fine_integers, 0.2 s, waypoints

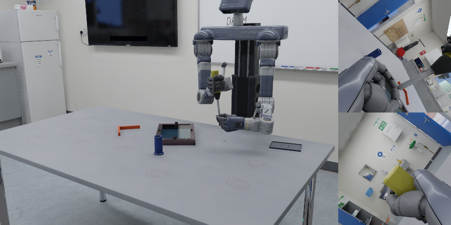R 545 164 340, 63 76 15, 76 -65 7, 0, tips 36 64 102, 20 35 71, 5 34 71, -9 29 68, -21 28 66. L 504 131 158, -23 -97 11, -97 23 3, 0, tips 18 -39 106, 19 -51 108, 6 -45 63, -10 -43 56, -22 -42 51. Base. Camera 1998 937 602, -78 -58 -24, -59 81 -2
54516,16445,33994,-15447,-7911,-18528,0,3637,6443,10221,1986,3536,7107,545,3365,7112,-893,2894,6787,-2067,2846,6567,50404,13099,15820,9857,-12013,10531,0,1844,-3937,10644,1920,-5138,10785,641,-4456,6275,-997,-4264,5609,-2161,-4162,5119,0,0,0

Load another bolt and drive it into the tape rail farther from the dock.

54539,16463,34137,-15507,-7972,-18494,0,3340,7370,9642,2158,4438,5309,520,4556,5704,-1057,4283,5218,-2245,4048,4562,50404,13098,15740,9857,-12009,10524,0,1998,-4787,10145,2068,-4338,10285,641,-4554,6276,-1005,-4277,5566,-2161,-4162,5020,-3,-4,-1
